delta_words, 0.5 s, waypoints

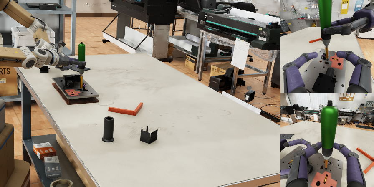R -246 510 1869, 68 21 70, 72 -1 -70, 27, tips 0 -21 145, 0 22 146. L -286 559 1913, 70 18 -69, -70 0 -71, 47, tips 0 32 130, 0 -32 131. Base. Camera 1457, 3 33 94, 100 -8 0

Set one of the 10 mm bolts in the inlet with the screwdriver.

R up 1 tipaway 0 close 15t500528486i500461479 L right 0t500500500i500500500 B500500500
